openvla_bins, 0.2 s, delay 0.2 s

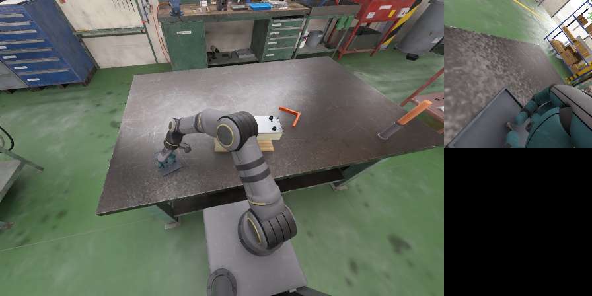R -256 82 715, 0 59 81, -83 45 -33, 5, tips 15 27 90, 15 52 92, 5 36 62. Base. Camera 1390, 0 -59 -81

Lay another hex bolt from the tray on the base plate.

128 129 129 128 128 128 14 128 128 128 128 128 128 128 128 128 128 128 128
